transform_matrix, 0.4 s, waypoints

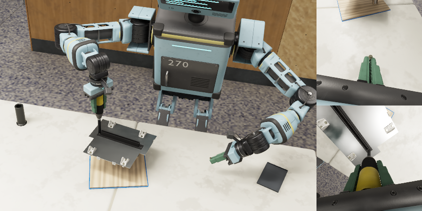R 452 -329 269, 0 0 -100, 81 -58 0, 35. L 462 164 94, -3 -74 -67, -96 20 -18, 3. Base. Camera 1718 47 1291, -79 -9 -60, -16 98 7
right matrix: 0.580 0.815 0.001 0.452 0.815 -0.580 -0.001 -0.329 0.000 0.001 -1.000 0.269; gripper: 0.035
left matrix: -0.272 -0.962 -0.032 0.462 -0.635 0.205 -0.744 0.164 0.722 -0.182 -0.667 0.094; gripper: 0.003
base: 0.000 0.000 0.000

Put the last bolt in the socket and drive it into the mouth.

right matrix: 0.580 0.814 -0.001 0.452 0.814 -0.580 0.002 -0.329 0.002 -0.002 -1.000 0.263; gripper: 0.025
left matrix: -0.026 -0.999 -0.043 0.472 -0.427 0.050 -0.903 0.073 0.904 -0.005 -0.427 0.118; gripper: 0.000
